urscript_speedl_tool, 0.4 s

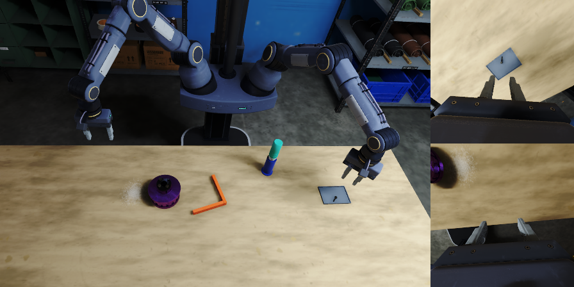R -358 835 693, 0 100 0, -100 0 -5, 68. L 567 854 569, 0 100 1, -79 -1 61, 32. Base. Camera 987, 6 77 63, 100 -8 0

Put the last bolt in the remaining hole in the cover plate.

speedl(in_tool([0.000, 0.000, 0.000, 0.00, 0.00, 0.00]), a=5) # right
rq_move(97) # right
speedl(in_tool([-0.002, -0.004, 0.158, 0.01, -0.01, 0.02]), a=5) # left
rq_move(181) # left
set_base([0.000, 0.000, 0.000])
